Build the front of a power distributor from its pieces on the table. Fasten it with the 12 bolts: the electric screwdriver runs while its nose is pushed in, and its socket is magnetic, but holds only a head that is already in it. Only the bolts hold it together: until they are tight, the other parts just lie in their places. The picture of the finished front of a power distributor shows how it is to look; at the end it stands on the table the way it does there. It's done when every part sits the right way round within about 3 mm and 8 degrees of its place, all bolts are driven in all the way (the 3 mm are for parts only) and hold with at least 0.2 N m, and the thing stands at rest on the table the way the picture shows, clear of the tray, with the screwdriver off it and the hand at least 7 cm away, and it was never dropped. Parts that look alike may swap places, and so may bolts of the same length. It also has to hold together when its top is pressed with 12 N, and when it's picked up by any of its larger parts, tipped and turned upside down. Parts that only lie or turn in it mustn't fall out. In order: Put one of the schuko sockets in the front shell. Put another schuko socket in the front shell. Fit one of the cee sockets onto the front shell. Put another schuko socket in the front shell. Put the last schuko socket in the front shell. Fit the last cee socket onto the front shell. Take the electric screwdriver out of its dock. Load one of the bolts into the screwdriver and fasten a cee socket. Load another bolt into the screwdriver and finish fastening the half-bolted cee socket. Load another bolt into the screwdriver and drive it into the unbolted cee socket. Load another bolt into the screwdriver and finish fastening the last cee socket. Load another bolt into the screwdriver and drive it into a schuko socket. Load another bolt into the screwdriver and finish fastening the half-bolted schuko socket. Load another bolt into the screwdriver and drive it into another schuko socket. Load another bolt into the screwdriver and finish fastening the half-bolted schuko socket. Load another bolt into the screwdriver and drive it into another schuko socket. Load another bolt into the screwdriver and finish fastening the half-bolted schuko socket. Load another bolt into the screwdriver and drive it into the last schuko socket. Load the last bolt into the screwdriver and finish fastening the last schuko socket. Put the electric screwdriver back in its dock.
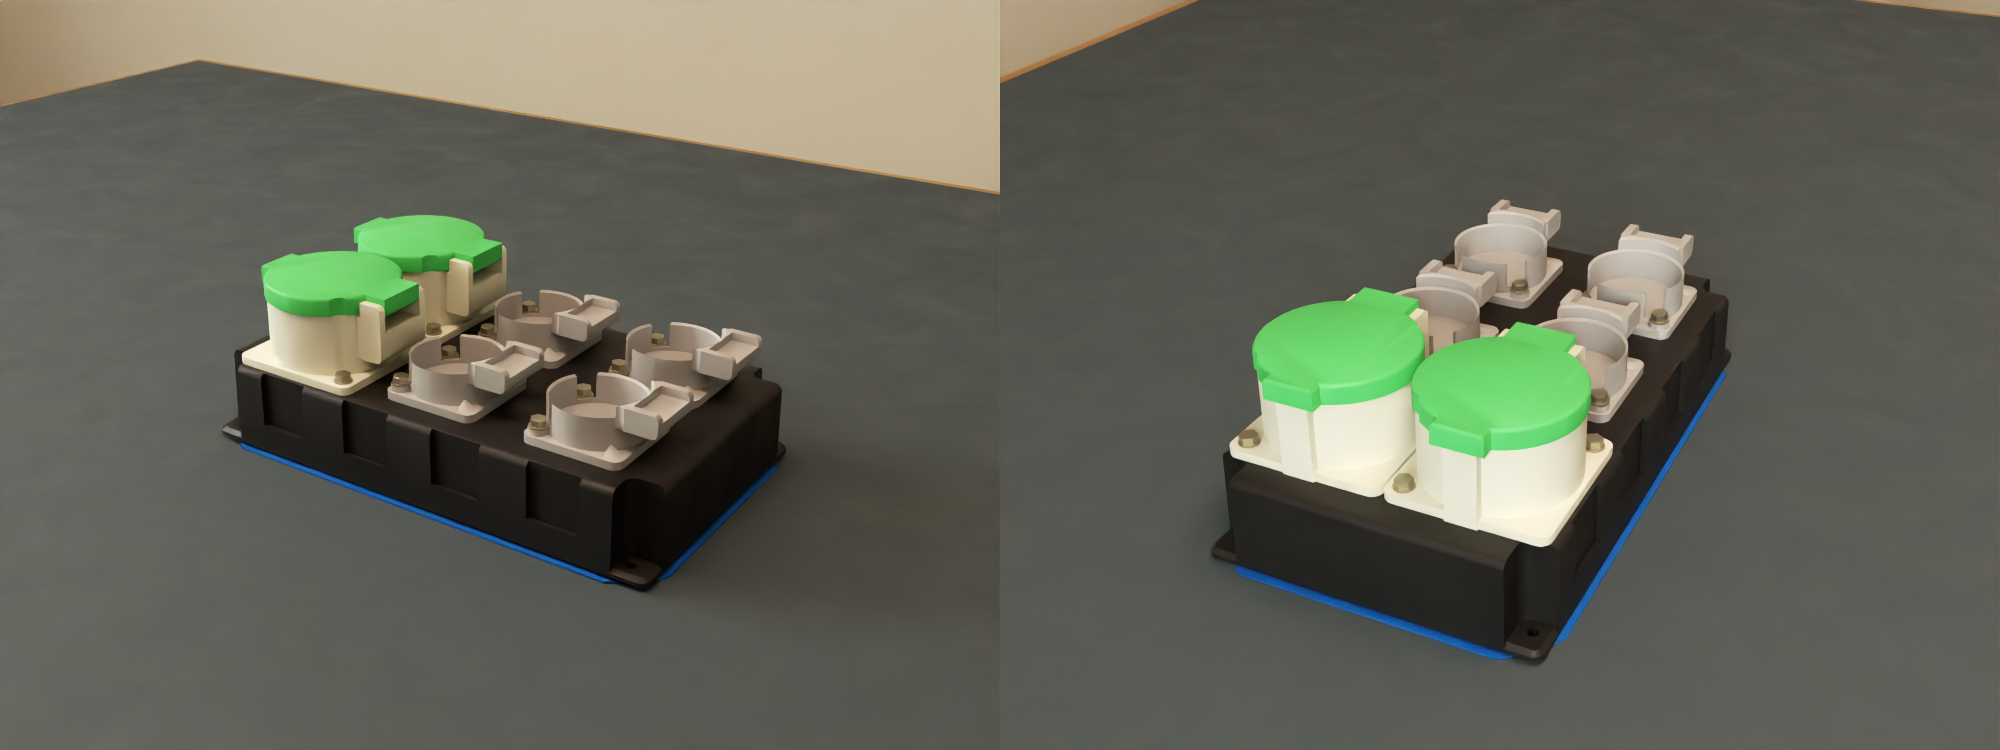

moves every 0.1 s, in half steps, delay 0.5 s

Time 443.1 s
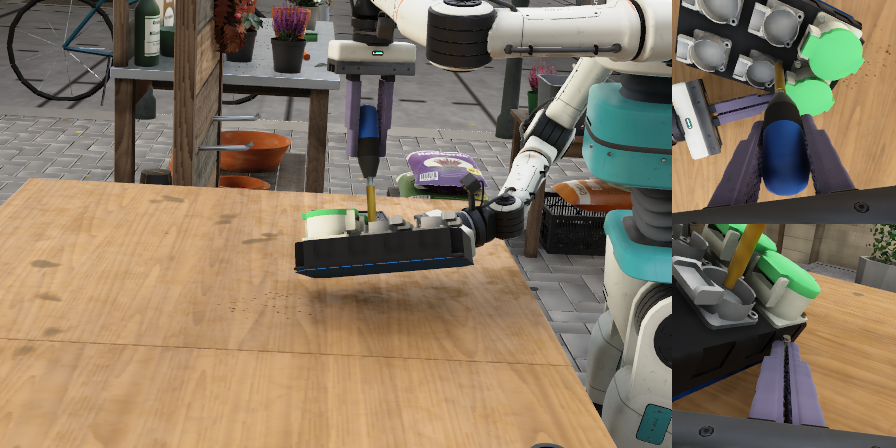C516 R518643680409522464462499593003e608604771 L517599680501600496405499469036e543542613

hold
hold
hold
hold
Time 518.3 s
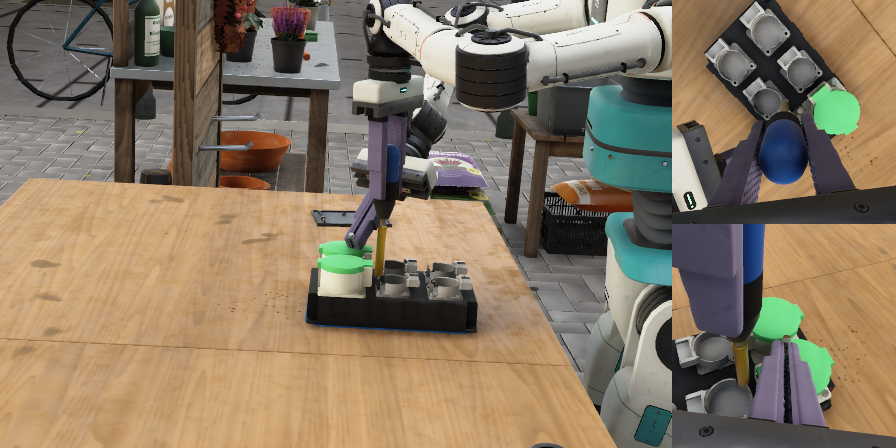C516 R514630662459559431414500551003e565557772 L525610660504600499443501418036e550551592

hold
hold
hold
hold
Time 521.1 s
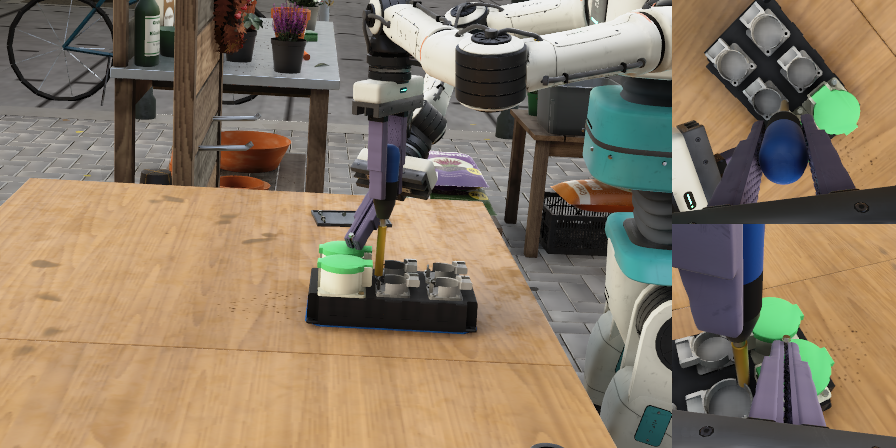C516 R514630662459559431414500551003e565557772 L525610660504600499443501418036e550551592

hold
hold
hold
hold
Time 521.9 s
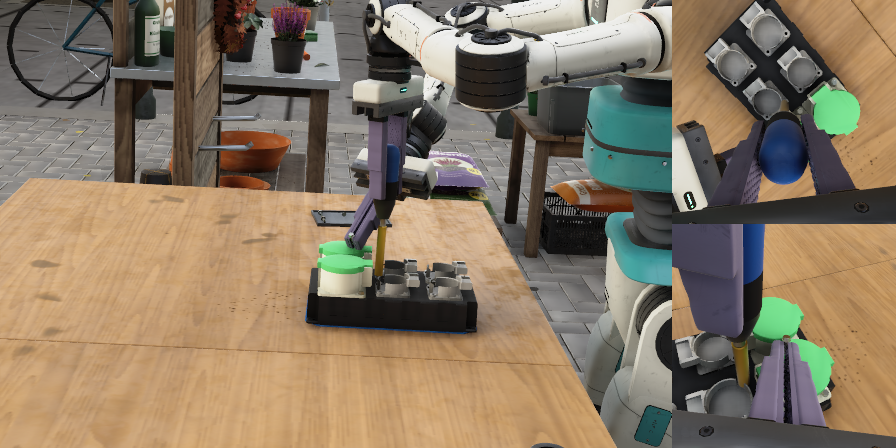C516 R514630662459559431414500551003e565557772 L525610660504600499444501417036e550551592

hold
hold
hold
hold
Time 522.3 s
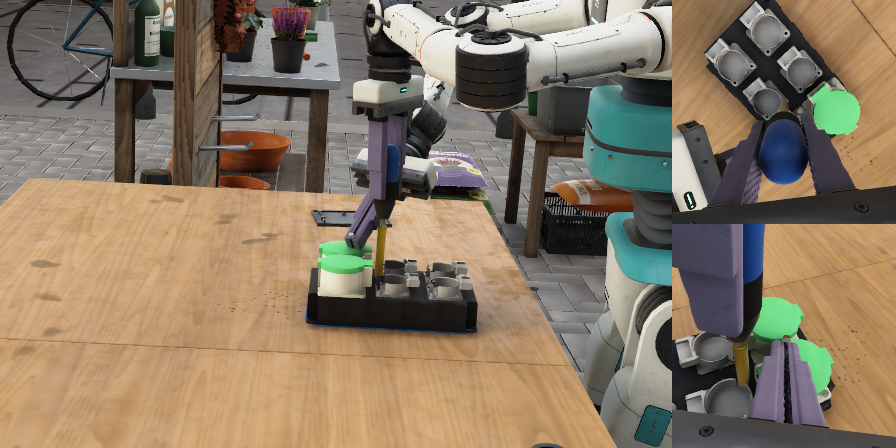C516 R514630662459559431414500551003e565557772 L525610660504600499443501418036e550551592

hold
hold
hold
hold
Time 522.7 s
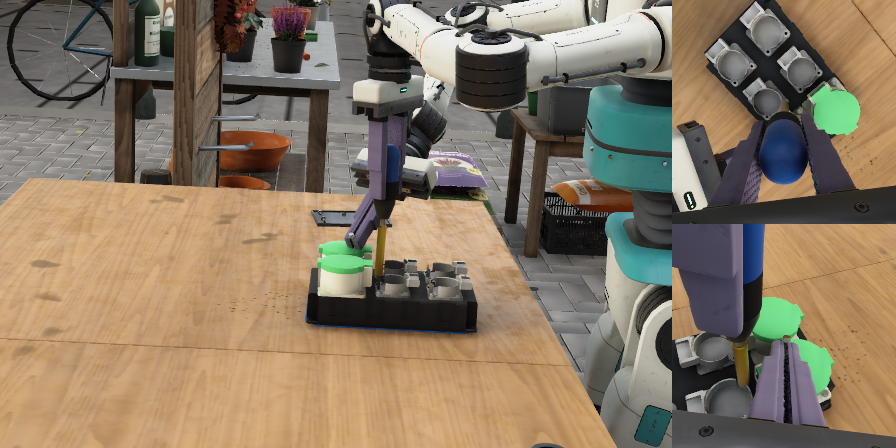C516 R514630662459559431414500551003e565557772 L525610660504600499444501417036e550551592

hold
hold
hold
hold
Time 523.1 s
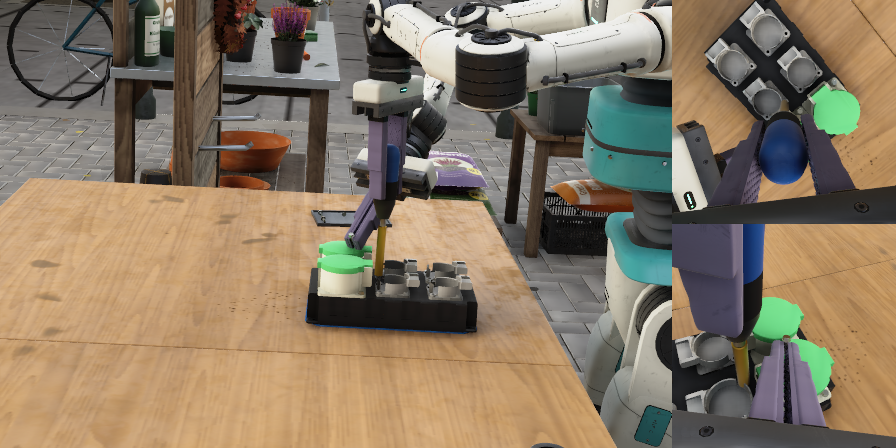C516 R514630662459559431414500551003e565557772 L525610660504600499443501418036e550551592

hold
hold
hold
hold
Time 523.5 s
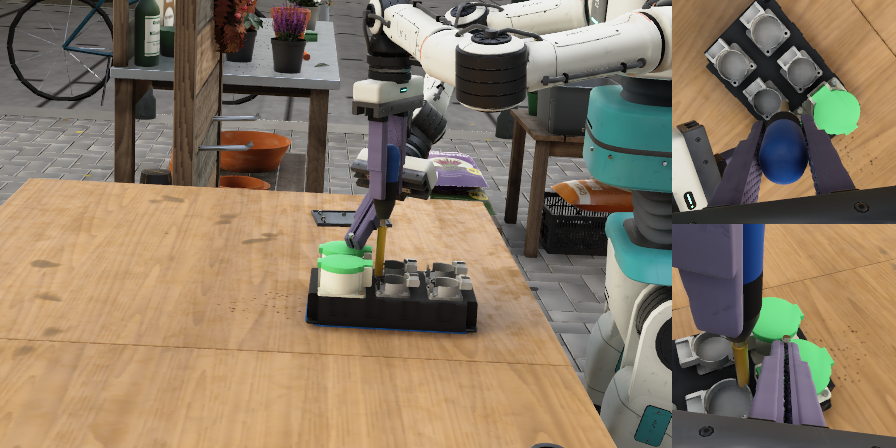C516 R514630662459559431414500551003e565557772 L525610660504600499443501418036e550551592

hold
hold
hold
hold
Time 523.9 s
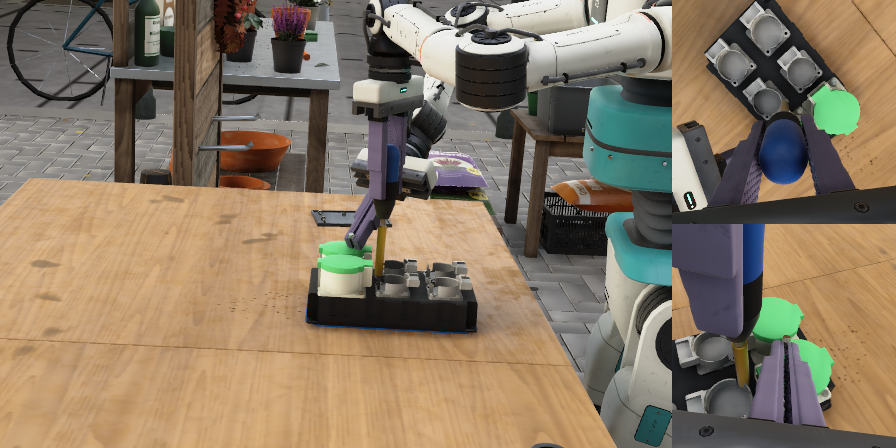C516 R514630662459559431414500551003e565557772 L525610660504600499443501418036e550551592

hold
hold
hold
hold
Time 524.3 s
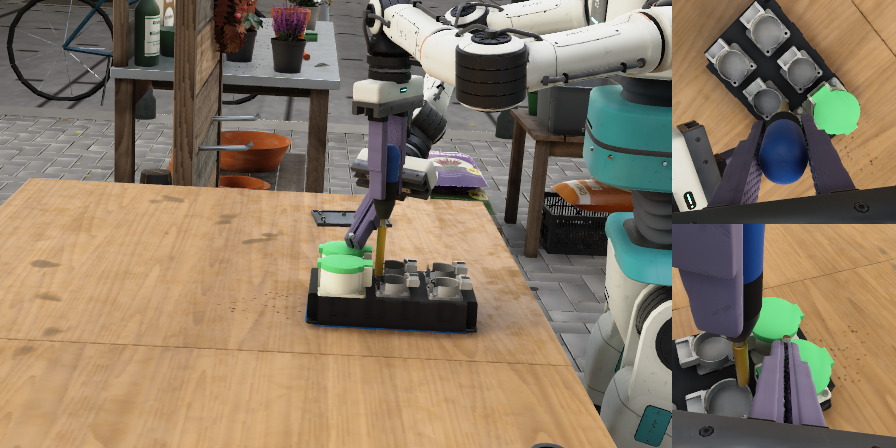C516 R514630662459559431414500551003e565557772 L525610660504600499443501418036e550551592

hold
hold
hold
hold
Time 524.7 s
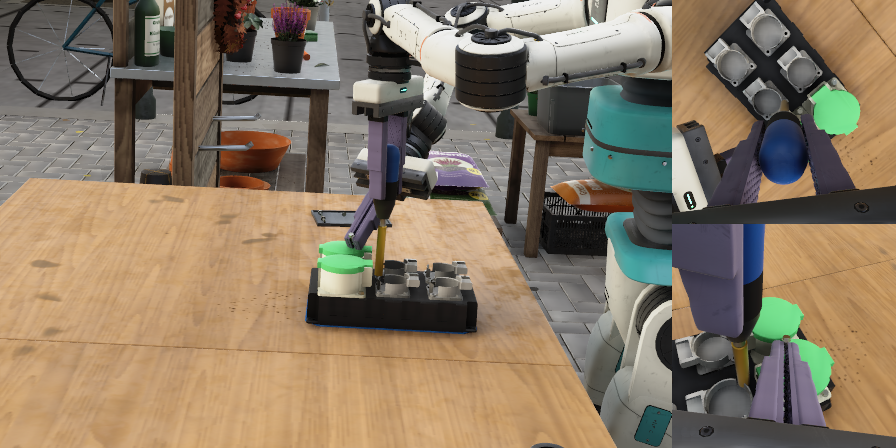C516 R514630662459559431414500551003e565557772 L525610660504600499443501417036e550551592

hold
hold
hold
hold
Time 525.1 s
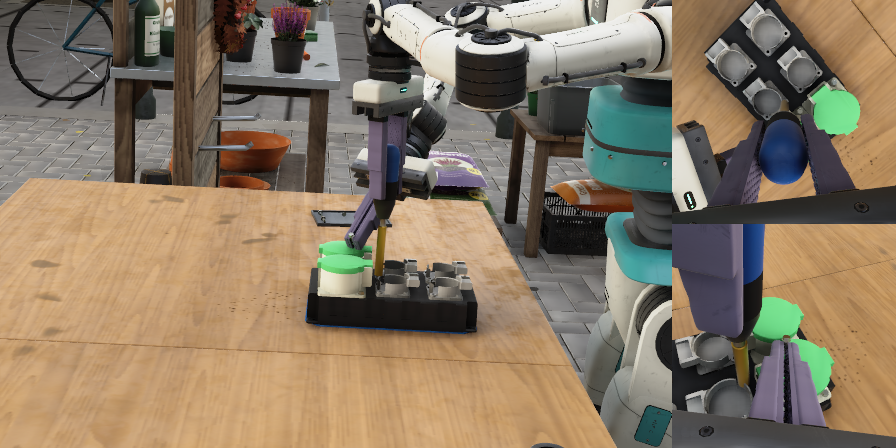C516 R514630662459559431414500551003e565557772 L525610660504600499443501418036e550551592

L496484504499504498500
L495484503498512496500e495484507
L496486500500522496500
L497486499501530497500
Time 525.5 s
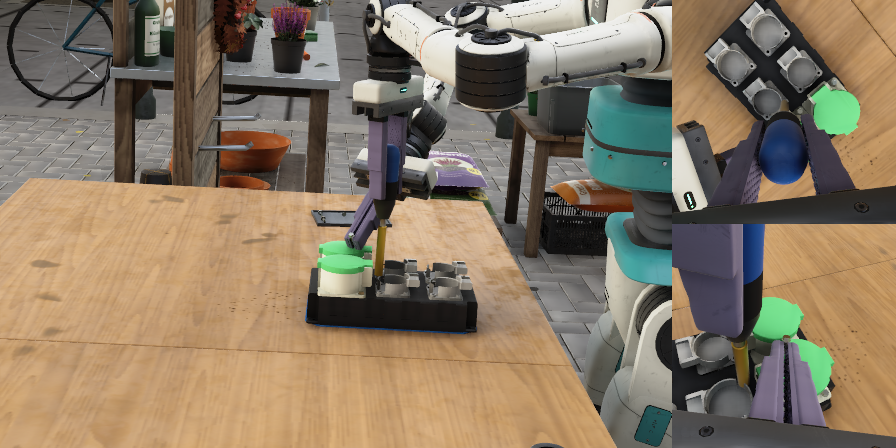C516 R514630662459559431414500551003e565557772 L525610660504600499443501418036e550551592

L499486498502532499500
L501484497502532499500
L500484496503532501500
L500484496503534501500
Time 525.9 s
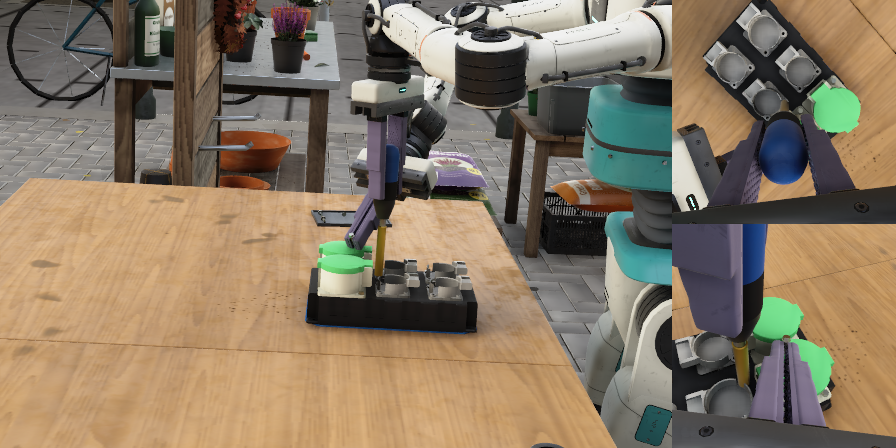C516 R514630662459559431414500551003e565557772 L525610660504600498439501421036e550551592

L500484496503532501500
L500484496501528502500
L500484496501524502500
L500484496501520502500
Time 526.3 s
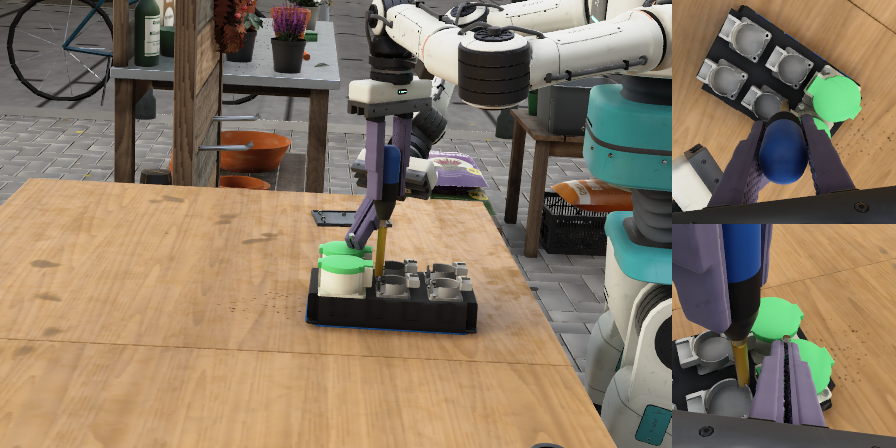C516 R515630662459559431414500551003e565557772 L525610659502600499422501438036e551550590

L500484496500514500500
L499482498500506500500
hold
L497482499501500497500
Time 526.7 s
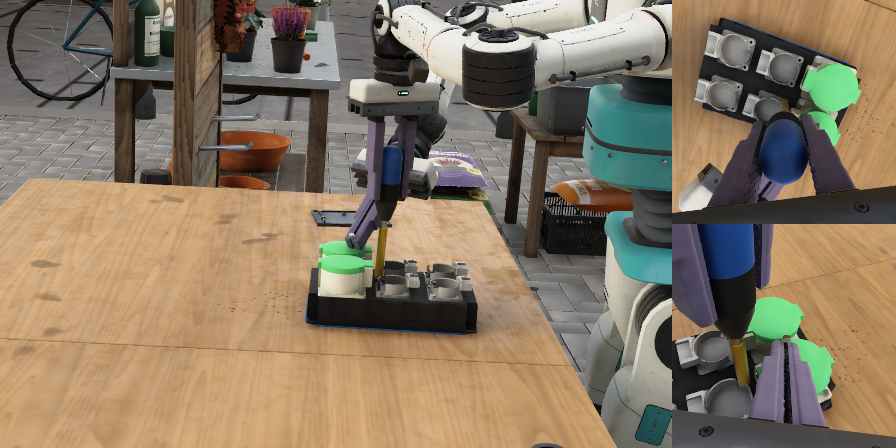C516 R515630662459559431414500551003e565557772 L525610659500600501410500457036e552550588

L496482497
L498482496502500499500
L500482496503500501500
L503482496
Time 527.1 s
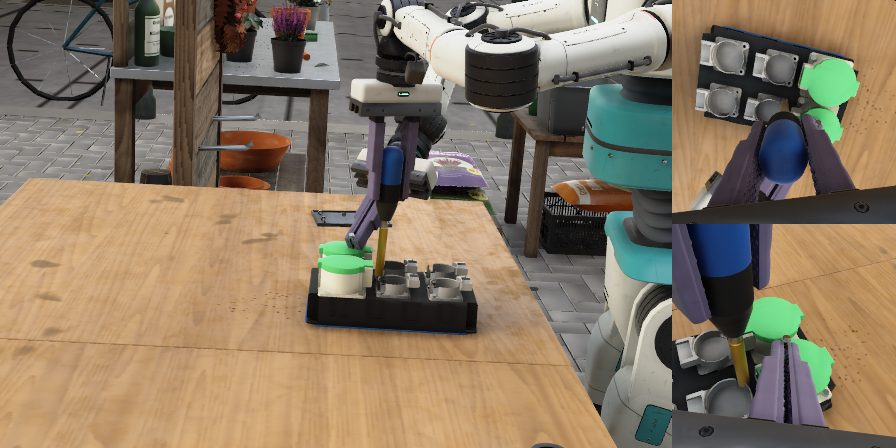C516 R515630662459559431414500551003e565557772 L526610658499600502406500465036e553551587

L502482499501498502500
L503482501499498503500
L502482504496500502500
L501482506494500501500
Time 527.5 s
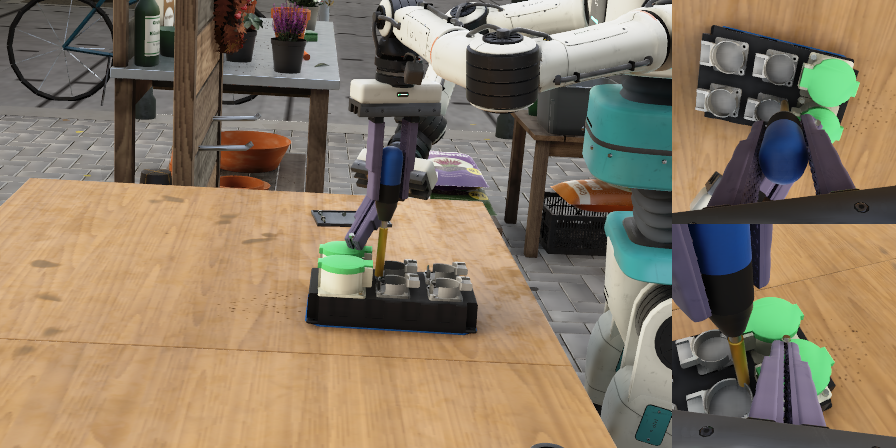C516 R515630662459559431414500551003e565557772 L526610658499600503406500465036e553551586

L497482508493498499500
L495482507493498495500
L491482504494500492500
L492482502496500493500
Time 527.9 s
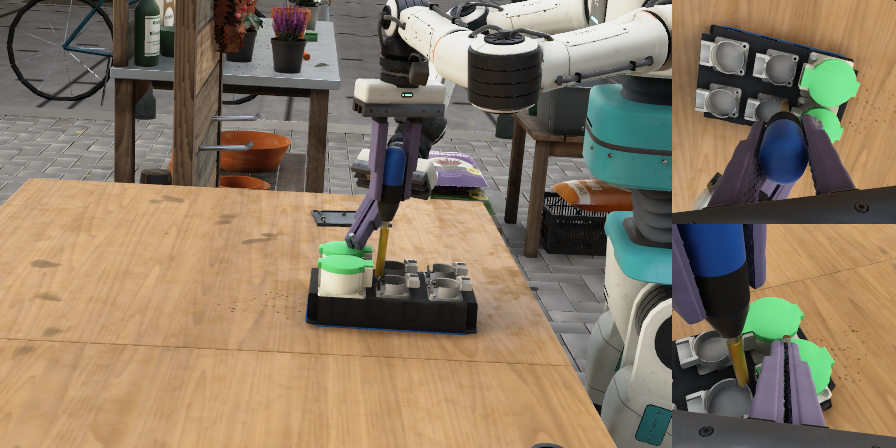C516 R515630662459559431414500551003e565557772 L526610658497600502406498465036e553551586

L490482498500500491500
L490482494505500491500
L492482488508500494500
L496482487512500496500
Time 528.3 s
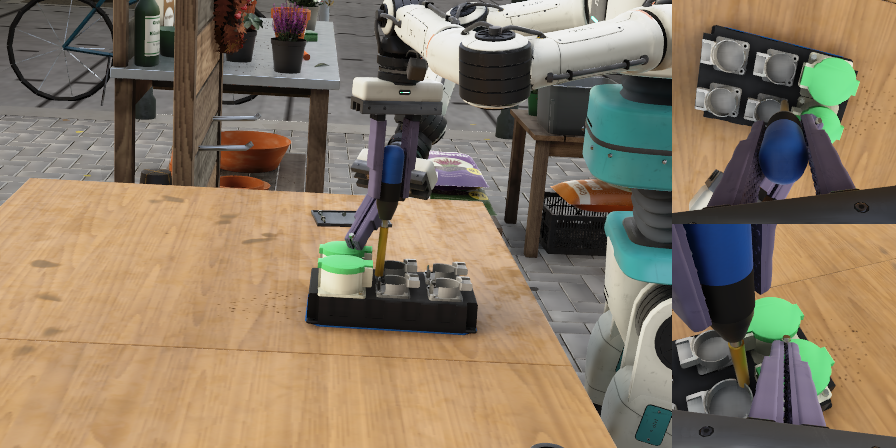C516 R515630662459559431414500551003e565557772 L526610660499600498407498465036e551550590

L499484485513500498500
L504484485513500503500
L507484488512498505500
L510482493506498508500
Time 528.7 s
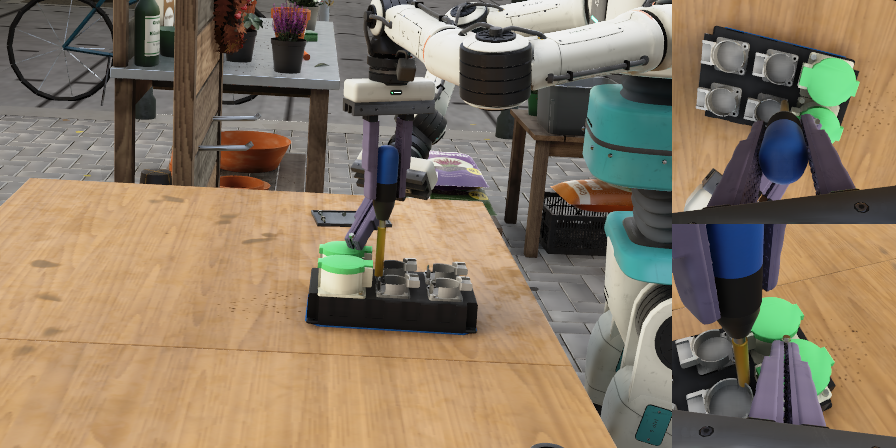C516 R515630662459559431414500551003e565557772 L524610659503600501406503465036e551550590

L511482499501498511500e504486489
L510482506494498510500
L506482513487498506500
L501482515483498502500
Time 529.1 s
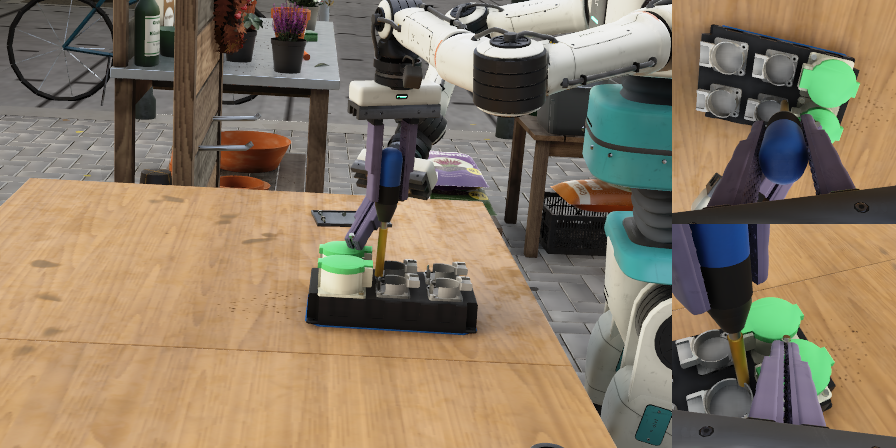C516 R515630662459559430414500551003e565557772 L526610657499600507406501466036e555551584

L496482515483498497500
L491482513485500492500
L485482510488500488500
L484484504494500487500
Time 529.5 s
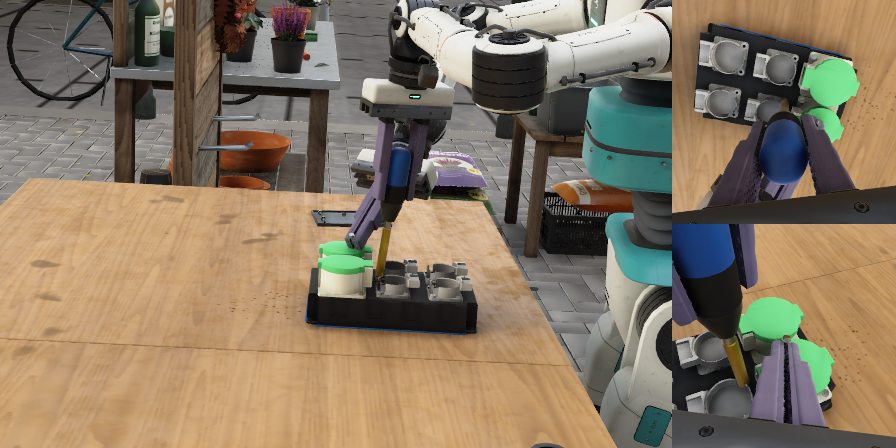C516 R515630662459559431414500551003e565557772 L528610658493600502407495465036e555550584

L483484497503500487500
L486484489510500488500
L489486483516500492500
L496486482519500497500
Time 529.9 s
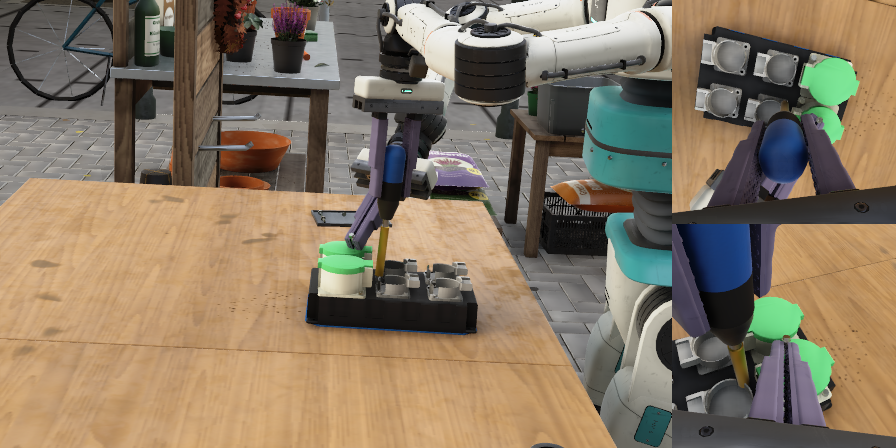C516 R515630662459560431414500551003e565557772 L526610660499600494406497465036e550550592

L500486482519500502500
L505488482517498507500
L509488487513498509500
L511488495505498511500
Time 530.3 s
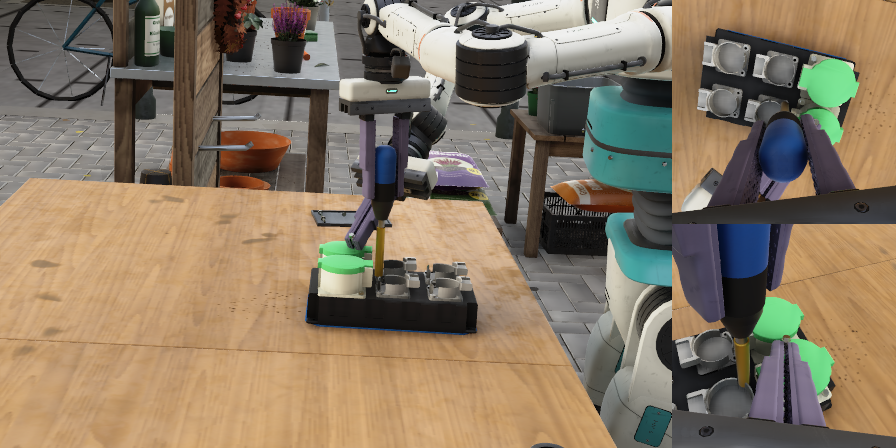C516 R515630662459559431414500551003e565557772 L524610659505600499406505465036e550550592

L512486501499498512500
L509486509492498511500
L504486513487498506500
L499486516483498502500
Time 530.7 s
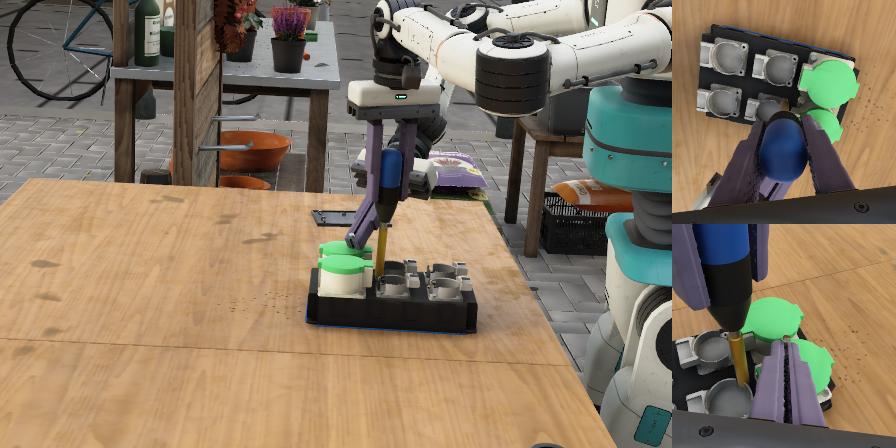C516 R515630662459559430414500551003e565558772 L526610656500600508406502466036e555551583

L495484516483498497500
L491484513485498492500
L487486509488500488500
L484484504494500487500
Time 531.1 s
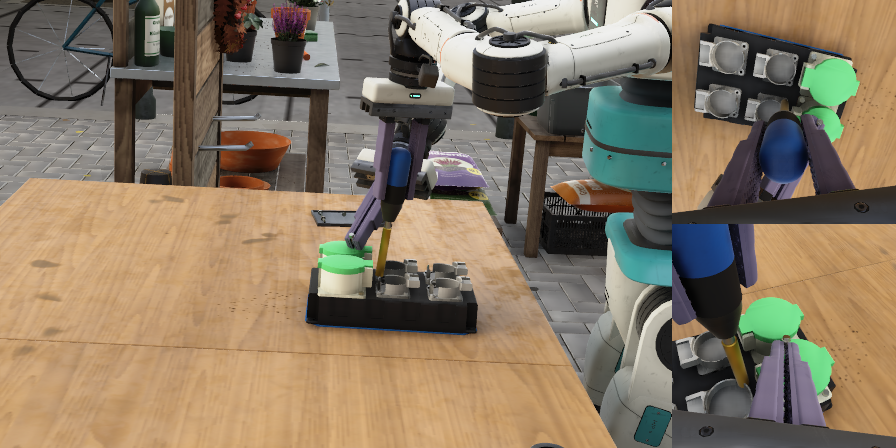C516 R515630662459559431414500551003e565557772 L528610658493600503406495465036e555551584

L485486496500500487500
L486486489508500489500
L489486483513500491500
L495486480516500496500e522494458
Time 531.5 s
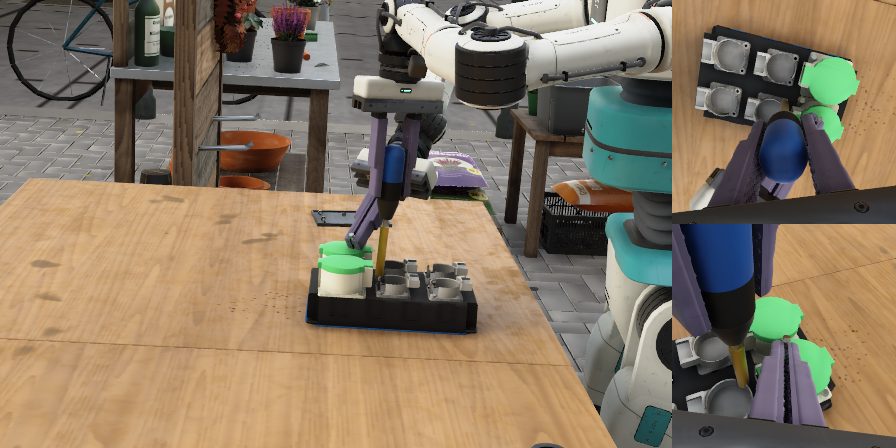C516 R515630662459560431414500551003e565557772 L526610660499600495407497464036e550551592

L502486481517500503500
L507486488510498506500
L507486496504498507500
L505484502498498505500
